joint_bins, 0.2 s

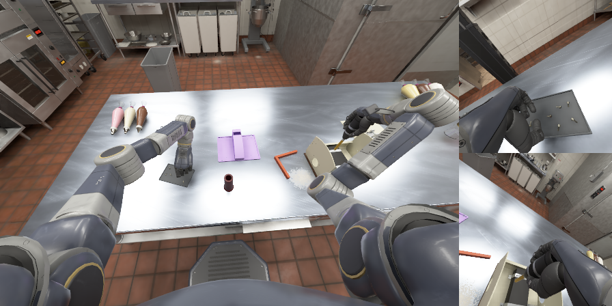R joints 33 49 18 88 11 -103 -34, 490 -502 248, 5 0 -100, 98 -17 5, 26, tips 15 28 123, 23 68 125, 6 71 125, -10 43 56, -21 42 51. L joints 9 66 -85 29 79 -111 -156, 492 199 28, -2 18 -98, 100 -3 -2, 6, tips 17 -32 107, 18 -62 108, 6 -43 74, -10 -40 66, -22 -39 60. Torso joints 581. Base. Camera 108 -7 673, 59 -4 -80, -7 -100 0

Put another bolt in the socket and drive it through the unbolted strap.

130 111 132 138 133 132 121 29 128 128 128 128 128 128 128 128 128 128 128 128 128 128 128 128 129 123 128 133 129 128 14 128 128 128 128 128 128 128 128 128 128 128 128 128 128 128 128 128 128 128
